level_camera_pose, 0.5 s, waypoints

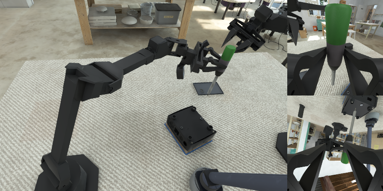R 347 314 569, -78 38 -49, 60 25 -76, 38. L 292 322 465, 95 17 -27, -27 0 -96, 32. Camera 625, 3 73 68, 100 -5 0
R587579392422538451560525424038 L573581366595517473473500404032

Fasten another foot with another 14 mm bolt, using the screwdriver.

R587600399448567446586540468024 L574586347582517446445500416027
